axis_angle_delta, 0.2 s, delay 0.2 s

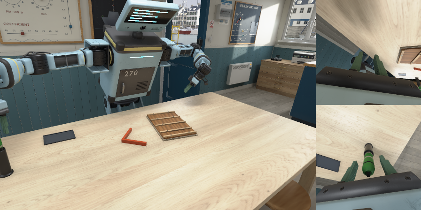R 399 -760 938, 0 0 -100, 50 -86 0, 64. L 205 362 887, -41 -41 -82, 71 -70 0, 32. Base. Camera 1241 -632 1321, -76 54 -37, 57 82 3

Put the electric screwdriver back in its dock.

right position: 0.0 -0.1 6.5
left position: 0.0 0.0 0.0
